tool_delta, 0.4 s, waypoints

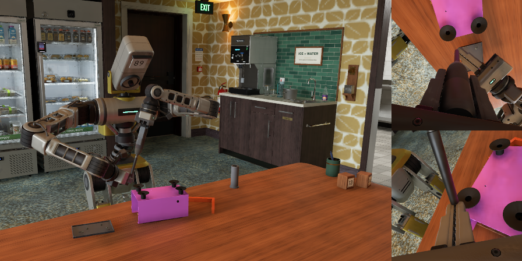R -262 488 1401, 36 49 79, 87 14 -48, 1. L -217 339 1439, -25 95 -18, -5 -19 -98, 32. Base. Camera 1411, 0 20 98, 100 -2 0

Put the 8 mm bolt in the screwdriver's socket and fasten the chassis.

R501500500500499499499 L500500500499500500490 B499500500
